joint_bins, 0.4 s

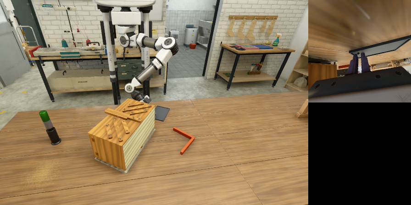R joints -49 94 131 121 -35 -90 36, 683 126 781, 43 61 -67, -82 58 0, 10. Torso joints 677. Base. Camera 1471 -6 1380, -83 14 -54, 16 99 2

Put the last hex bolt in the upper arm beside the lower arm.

129 126 129 126 129 128 127 24 128 128 128 128
